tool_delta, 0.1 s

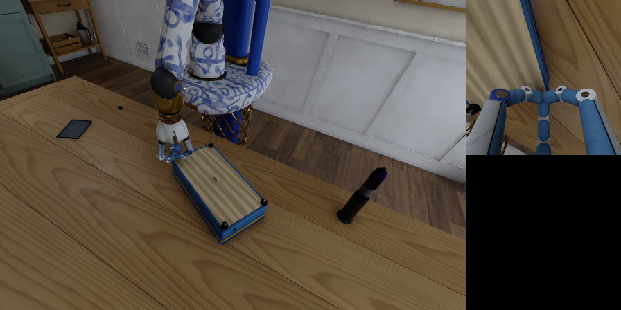R -137 502 509, 0 100 0, -99 0 15, 1, tips 0 -8 132, 7 5 132, -6 4 132. Base. Camera 577, 6 68 73, 100 -9 0

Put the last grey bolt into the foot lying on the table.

R500500500500500500499t500501499i496497497m505500498 B500500500
